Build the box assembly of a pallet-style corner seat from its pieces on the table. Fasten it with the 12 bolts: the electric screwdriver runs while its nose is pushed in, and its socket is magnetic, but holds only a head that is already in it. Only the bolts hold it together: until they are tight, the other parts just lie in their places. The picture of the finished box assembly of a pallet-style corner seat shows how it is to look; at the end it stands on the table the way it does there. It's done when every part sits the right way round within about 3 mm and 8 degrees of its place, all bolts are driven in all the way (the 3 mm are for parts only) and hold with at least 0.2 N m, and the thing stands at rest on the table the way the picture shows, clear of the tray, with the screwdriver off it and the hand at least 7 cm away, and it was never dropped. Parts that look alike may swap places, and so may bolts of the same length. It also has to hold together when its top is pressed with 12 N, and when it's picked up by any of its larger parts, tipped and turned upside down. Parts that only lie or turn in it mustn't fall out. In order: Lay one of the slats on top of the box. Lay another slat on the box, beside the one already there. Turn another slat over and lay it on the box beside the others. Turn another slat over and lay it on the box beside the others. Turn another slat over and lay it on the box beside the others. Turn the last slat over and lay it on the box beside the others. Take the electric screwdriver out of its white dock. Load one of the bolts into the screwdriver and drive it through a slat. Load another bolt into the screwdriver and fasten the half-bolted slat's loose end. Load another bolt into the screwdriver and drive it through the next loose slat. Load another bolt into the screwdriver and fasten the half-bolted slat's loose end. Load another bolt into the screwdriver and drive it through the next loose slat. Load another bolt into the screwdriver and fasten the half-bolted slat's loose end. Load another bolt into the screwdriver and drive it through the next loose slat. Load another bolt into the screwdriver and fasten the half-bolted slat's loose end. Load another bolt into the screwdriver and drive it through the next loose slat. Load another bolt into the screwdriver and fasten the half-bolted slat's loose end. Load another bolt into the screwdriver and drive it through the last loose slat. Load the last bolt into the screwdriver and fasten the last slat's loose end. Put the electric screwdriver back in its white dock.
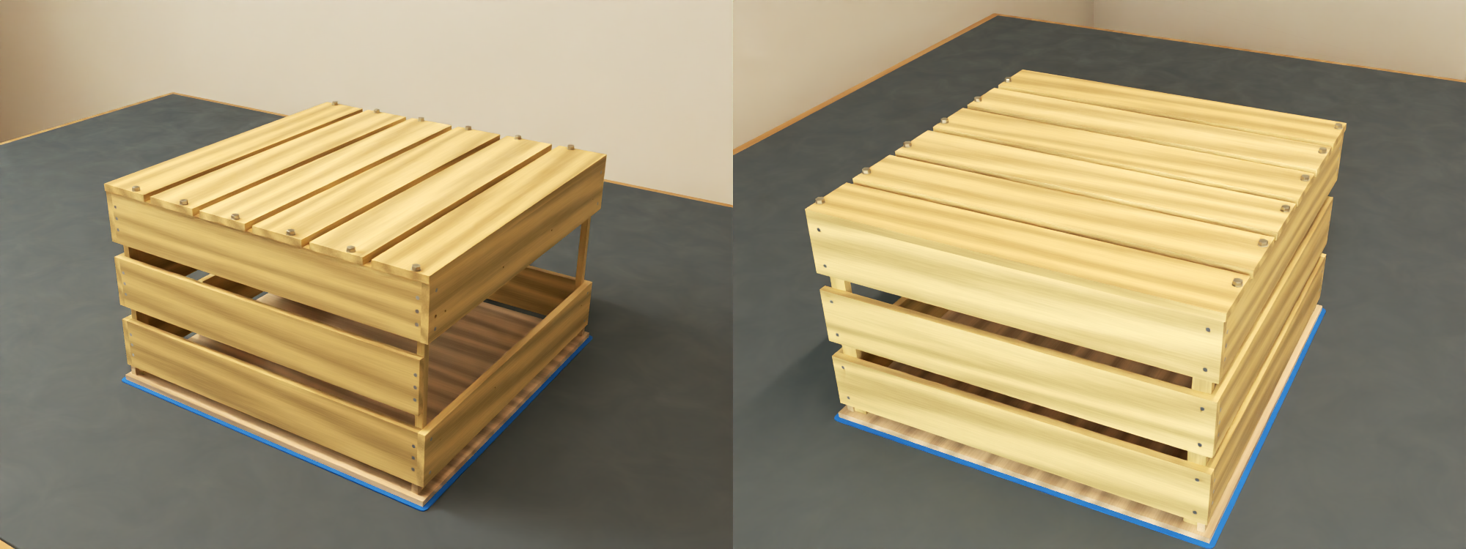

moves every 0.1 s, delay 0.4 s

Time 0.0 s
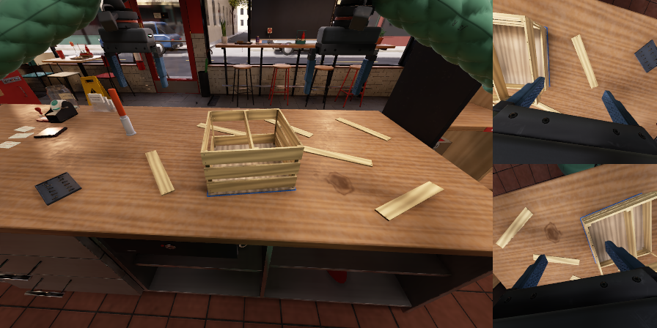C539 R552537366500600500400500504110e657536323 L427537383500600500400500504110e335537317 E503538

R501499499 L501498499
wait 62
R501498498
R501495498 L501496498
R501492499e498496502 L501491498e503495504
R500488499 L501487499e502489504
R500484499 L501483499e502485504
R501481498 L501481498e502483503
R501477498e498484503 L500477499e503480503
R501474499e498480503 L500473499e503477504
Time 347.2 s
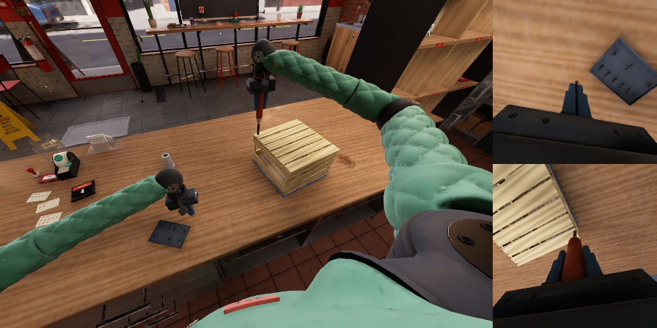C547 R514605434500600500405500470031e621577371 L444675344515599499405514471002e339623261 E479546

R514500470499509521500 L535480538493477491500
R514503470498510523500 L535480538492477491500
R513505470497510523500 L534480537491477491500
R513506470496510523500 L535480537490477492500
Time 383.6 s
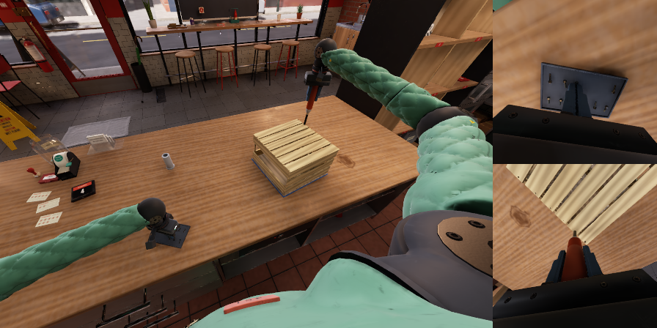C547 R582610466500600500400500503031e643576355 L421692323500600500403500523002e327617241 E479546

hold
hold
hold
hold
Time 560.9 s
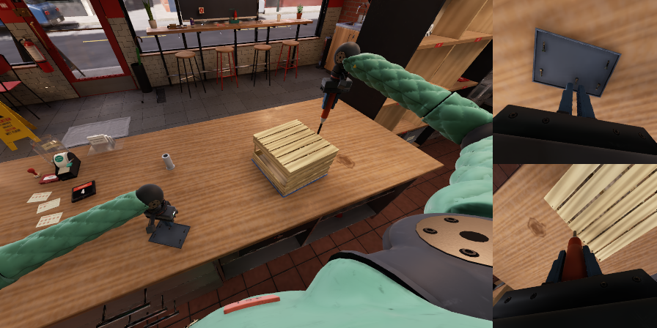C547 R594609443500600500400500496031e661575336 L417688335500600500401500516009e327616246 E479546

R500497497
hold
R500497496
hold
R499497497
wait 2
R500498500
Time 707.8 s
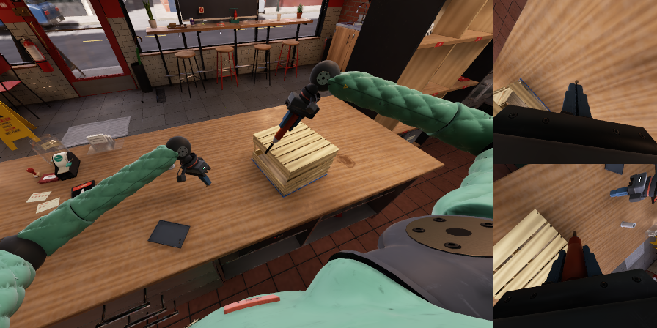C547 R537606398455589501411455492031e666575329 L459660371538593497413537534002e351626280 E479546

R494502501498503509500 L529488523479459496500
R495501500499502507500 L528486523478460496500
R496501499500502506500 L529486522477461496500e534506521
R495501499500502506500 L529486521477461496500
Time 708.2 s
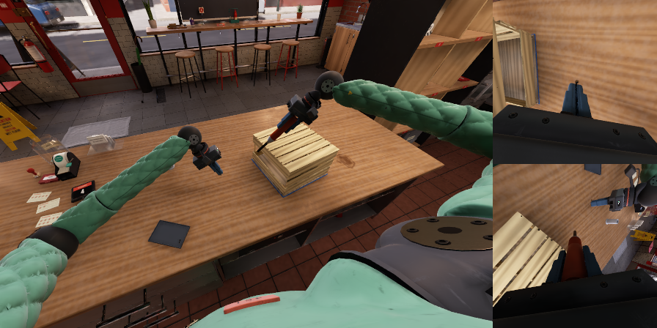C547 R534608399440580502420440499031e670572324 L472655382545589496416541465002e364631290 E479546

R496500499499501505500 L527487519479466497500
R497499499 L526488518482472497500
L522491514487480498500
R498499498 L517493510493488499500
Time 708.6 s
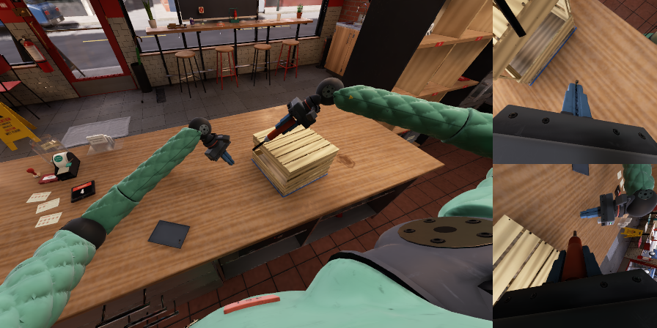C547 R532610400432573503427432503031e671571322 L485650393553585495455524414002e377634297 E479546

R498498498501500501500 L512495505497494499500
L507496502499498499500
L503497500
hold
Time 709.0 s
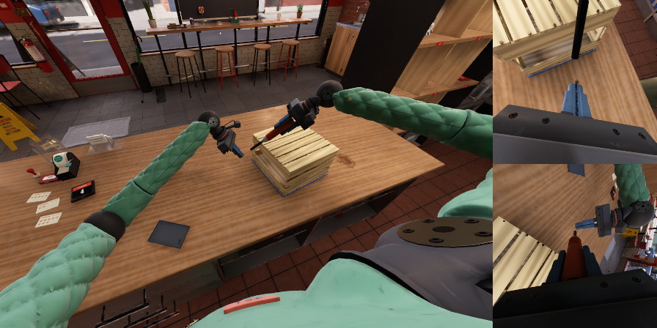C547 R531611400430571502429430504031e671572322 L494646401557582496490502400002e389636304 E479546

hold
hold
hold
hold
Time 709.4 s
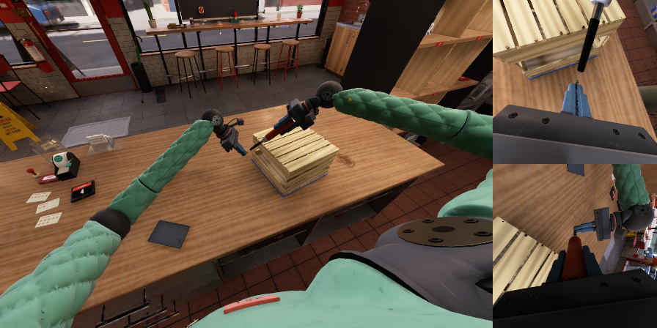C547 R530611400429571503429429503031e671572322 L497645402558581496493500400002e392636306 E479546

L499498499500499500500
hold
L500498498500500500500
L500498498
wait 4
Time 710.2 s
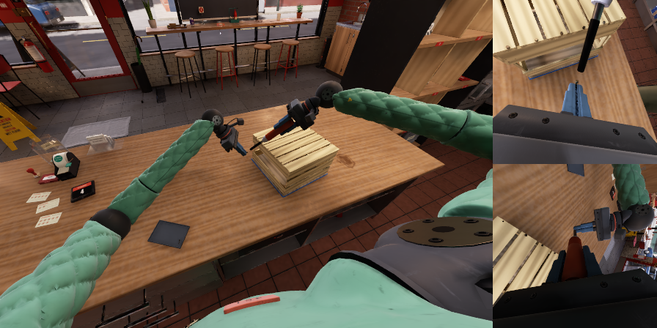C547 R530611400429571503429429503031e671572322 L498645402558581496494500400002e392636306 E479546

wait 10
L501497499
L503494499
L504491498
L505490498
L505491498
L503492498
L502494498
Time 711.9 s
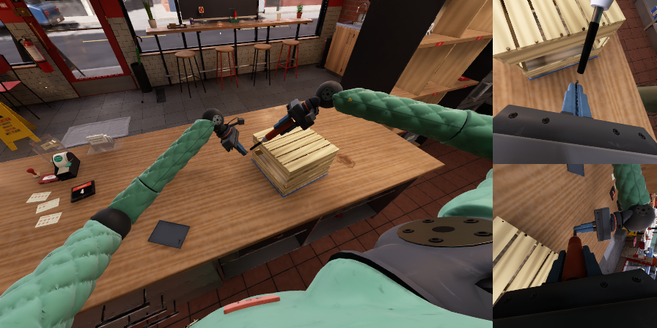C547 R530611400429571503429429503031e671572321 L498644402558581496494500400002e393635306 E479546

L502495498
L502495498
L504493498
L505493498
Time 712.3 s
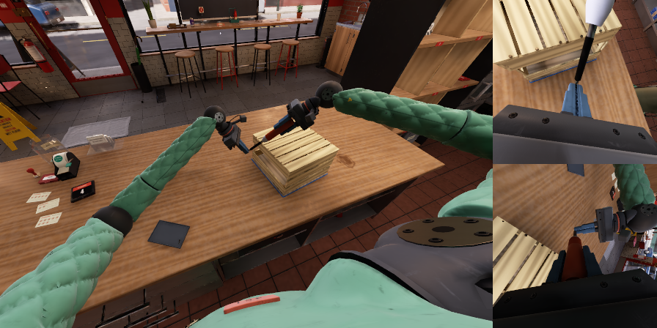C547 R530611400429571503429429503031e671572321 L500641402558581496494500400002e394634308 E479546

L506492498
L505493497
L504494497
L502494497
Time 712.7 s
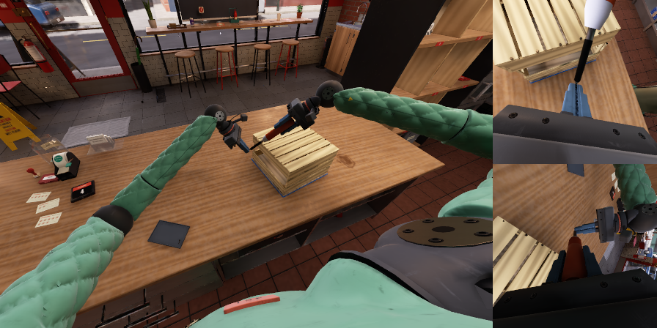C547 R531610400429571503429429503031e671571321 L501640402558582496494500400002e394634308 E479546

hold
L501495499
L502495500
hold
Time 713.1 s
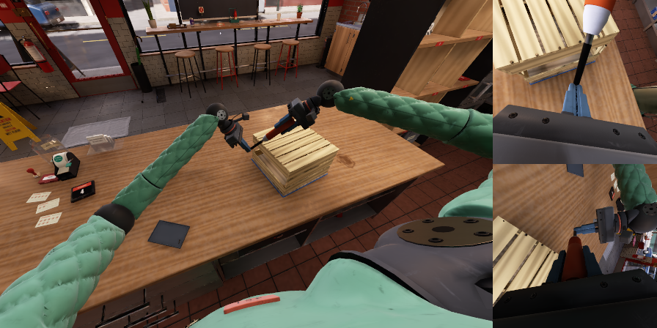C547 R531610400429570503430429503031e671571321 L502639402557582496494500400001e395633309 E479546

L503496499
L503496498
L503496497
R497501498499500500500 L501497497
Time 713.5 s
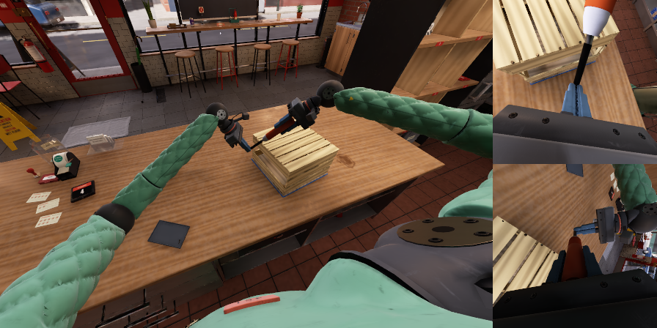C547 R531610400429570503430429503031e671571321 L502639402557582496494500400002e395633309 E479546

L499498498
L498498498
L498498498e501498502
R498501498
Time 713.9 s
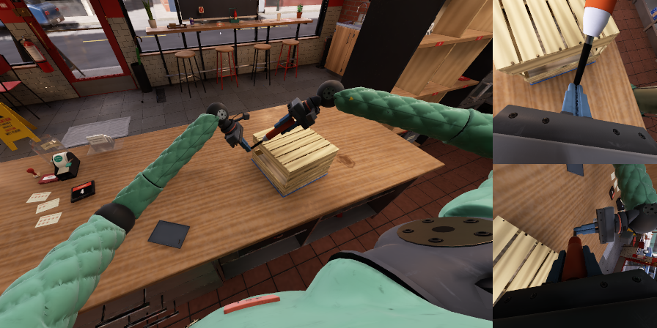C547 R531610400429570503430429503031e671571321 L503639402557582496494500400002e395633309 E479546

hold
hold
hold
hold
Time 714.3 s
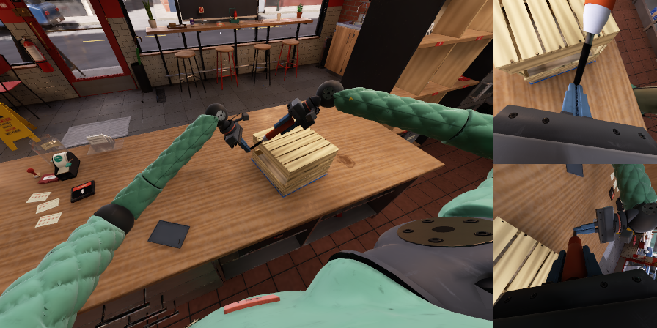C547 R531610400429570503430429504031e671571321 L502640402558582496494500400002e394633309 E479546

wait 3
L499498499
L497500499
L496501499
L496501499
hold
L500499498
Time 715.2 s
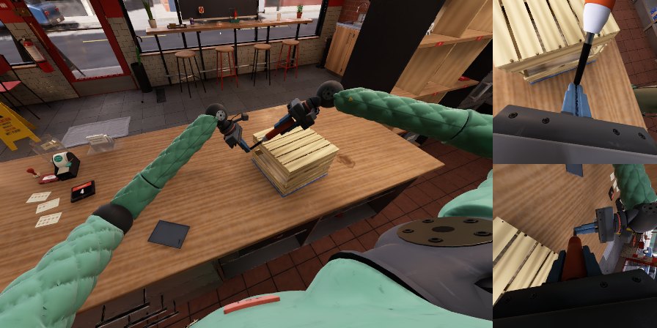C547 R531610400429570503430429504031e671571321 L502640402558582496494500400002e394633309 E479546

L502497498
L504495498
L504493498
L505492498
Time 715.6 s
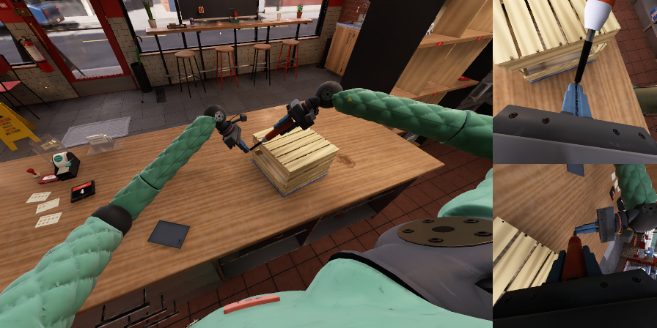C547 R530611400429571503429429504031e671572322 L501641402558581496494500400002e393633308 E479546

L504492498
hold
L502494497
L502494498
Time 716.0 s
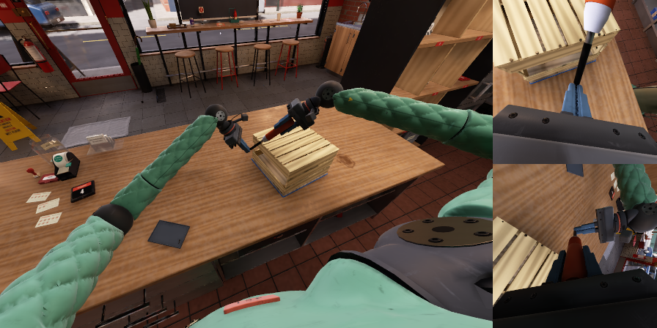C547 R531610400429570503430429504031e671571321 L502640402558582496494500400002e394633309 E479546

L501494499
L502494500
hold
L503496499
